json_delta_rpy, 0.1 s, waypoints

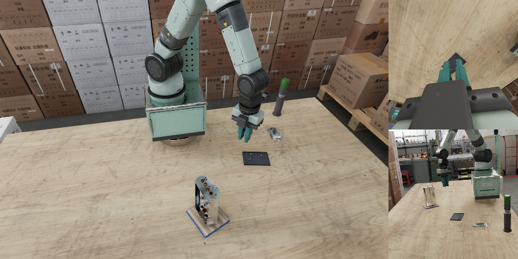R 309 217 217, -2 1 -100, -75 -66 1, 14. Camera 904 -67 800, -75 13 -65, 18 98 -1

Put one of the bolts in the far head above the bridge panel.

{"arm": {"position": {"x": -16.7, "y": 15.7, "z": -16.0}, "rotation": {"roll": 0.0, "pitch": 0.0, "yaw": -9.5}}}
